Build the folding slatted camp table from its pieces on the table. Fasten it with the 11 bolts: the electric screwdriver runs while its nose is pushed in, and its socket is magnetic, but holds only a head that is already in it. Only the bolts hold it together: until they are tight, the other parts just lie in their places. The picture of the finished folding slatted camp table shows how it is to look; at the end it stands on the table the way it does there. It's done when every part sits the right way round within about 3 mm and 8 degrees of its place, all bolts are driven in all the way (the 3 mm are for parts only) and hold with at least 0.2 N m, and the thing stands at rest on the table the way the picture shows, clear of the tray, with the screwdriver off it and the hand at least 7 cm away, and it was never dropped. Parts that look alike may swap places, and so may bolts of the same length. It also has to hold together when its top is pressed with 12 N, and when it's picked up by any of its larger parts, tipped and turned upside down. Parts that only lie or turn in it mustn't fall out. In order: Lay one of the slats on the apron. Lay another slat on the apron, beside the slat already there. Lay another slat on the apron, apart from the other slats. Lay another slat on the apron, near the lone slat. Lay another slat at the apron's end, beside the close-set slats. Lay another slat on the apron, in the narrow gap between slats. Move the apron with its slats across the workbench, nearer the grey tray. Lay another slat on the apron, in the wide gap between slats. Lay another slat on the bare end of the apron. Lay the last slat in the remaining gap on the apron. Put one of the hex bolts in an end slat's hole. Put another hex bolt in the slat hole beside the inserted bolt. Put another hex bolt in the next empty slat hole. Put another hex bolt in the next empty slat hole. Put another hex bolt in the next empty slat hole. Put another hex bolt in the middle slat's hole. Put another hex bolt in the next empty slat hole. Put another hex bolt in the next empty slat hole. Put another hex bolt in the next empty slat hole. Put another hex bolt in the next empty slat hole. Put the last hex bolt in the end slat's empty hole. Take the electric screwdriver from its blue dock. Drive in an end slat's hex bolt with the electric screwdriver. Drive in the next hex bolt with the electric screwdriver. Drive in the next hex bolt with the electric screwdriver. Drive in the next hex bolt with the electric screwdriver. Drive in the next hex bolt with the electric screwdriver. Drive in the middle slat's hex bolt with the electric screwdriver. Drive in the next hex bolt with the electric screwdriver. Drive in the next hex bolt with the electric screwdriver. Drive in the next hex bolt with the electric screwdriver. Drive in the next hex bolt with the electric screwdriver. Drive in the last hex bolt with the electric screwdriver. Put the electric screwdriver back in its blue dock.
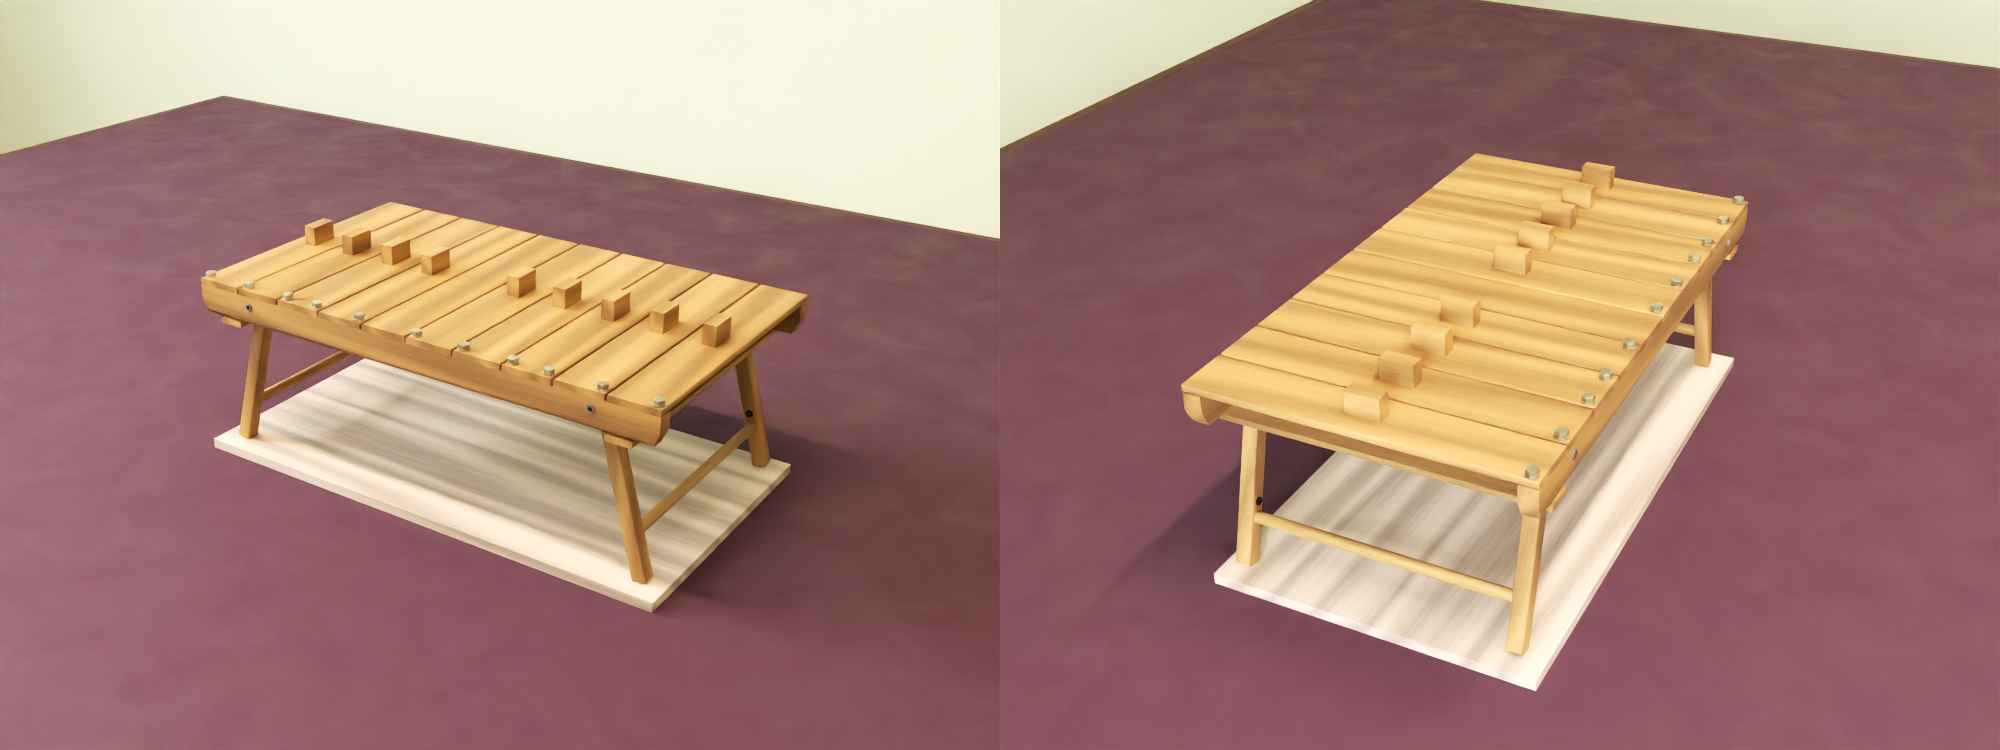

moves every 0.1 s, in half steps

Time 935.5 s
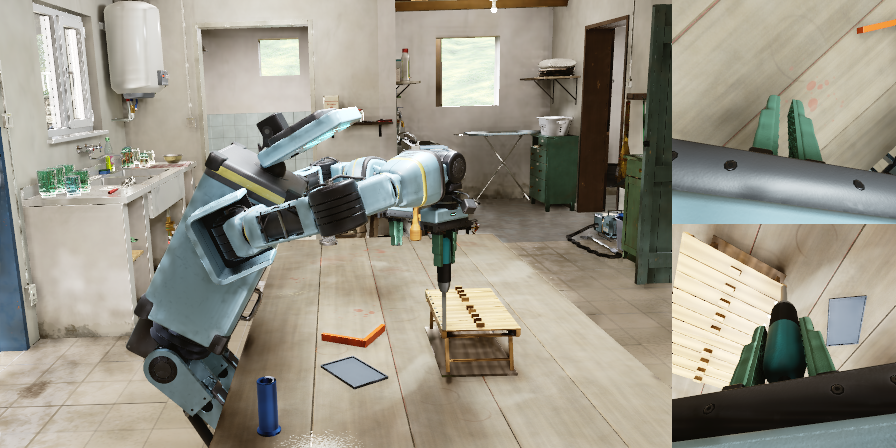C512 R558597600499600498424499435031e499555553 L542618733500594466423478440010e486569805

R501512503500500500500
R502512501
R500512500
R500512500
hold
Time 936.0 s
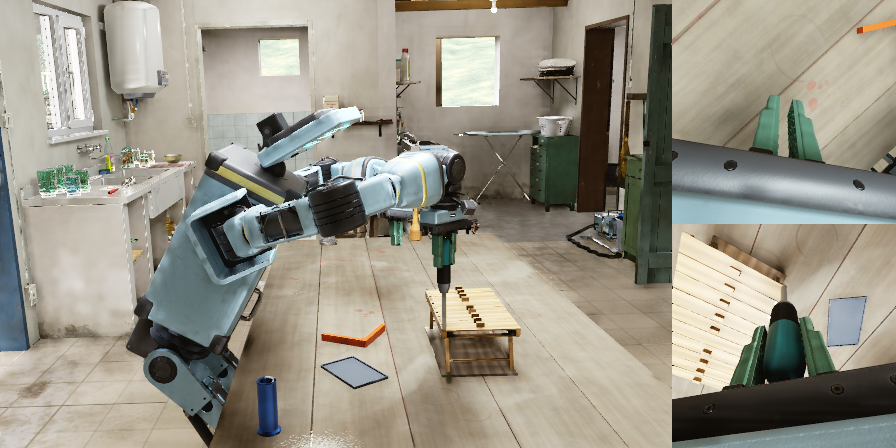C512 R558598601500600498424498435031e499555553 L542618733500594466423478440010e486569805

hold
hold
hold
hold
hold
hold
hold
R502512501
R502514501
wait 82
R500510500
R499500497
R498494495503500499500
R491498491505500494500
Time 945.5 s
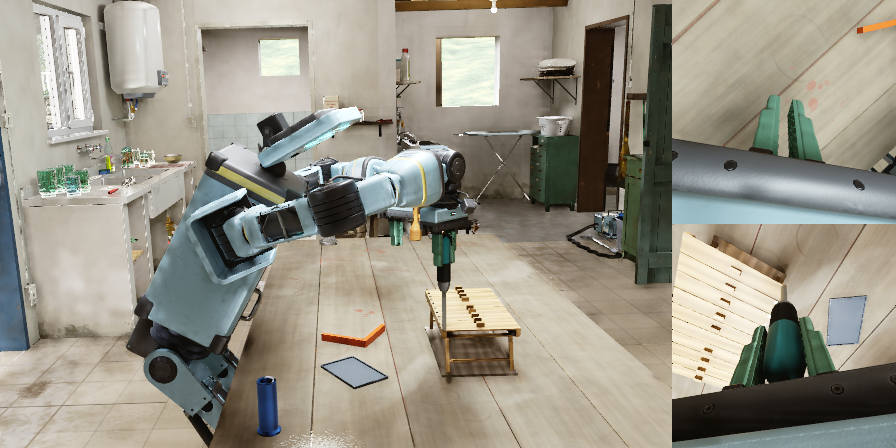C512 R558597600500600499424499435031e499555552 L542618733500594466423478440010e486569805

R483502490508500488500
R478502485510500483500
R475504483511500481500
R471506482513500477500
R471508482513500477500
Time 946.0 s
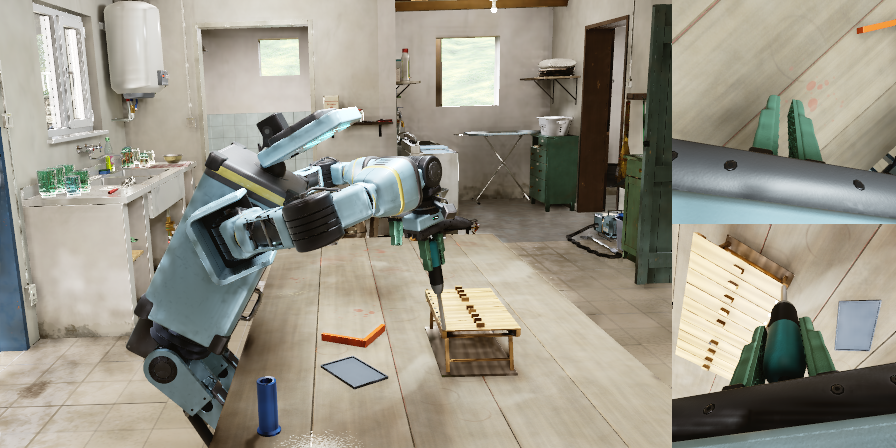C512 R552597597515599508426516435031e486560540 L542618733500594466423478440010e486569805

R473510482515500478500
R475512483514500480500
R477512487510500483500
R483510490509500486500
R488508492506500492500
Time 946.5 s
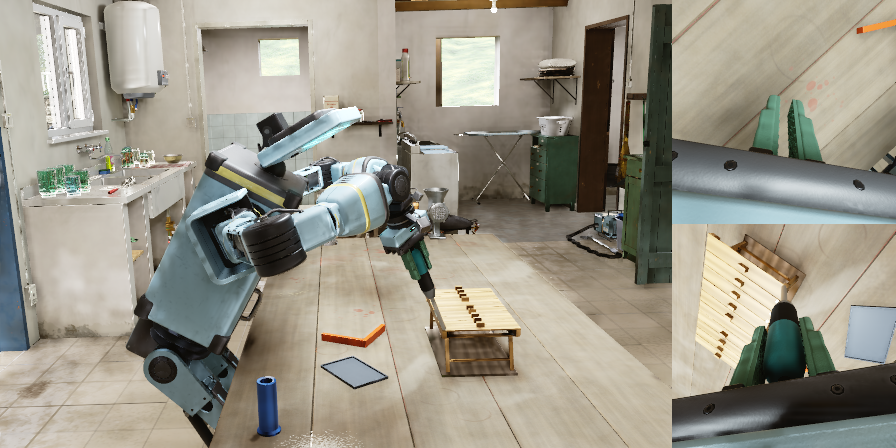C512 R544600592535591520431540439031e470567530 L542618733500594466423478440010e486569805

R495504497504500495500
R498500499
R500496500
R500492500
R500486500
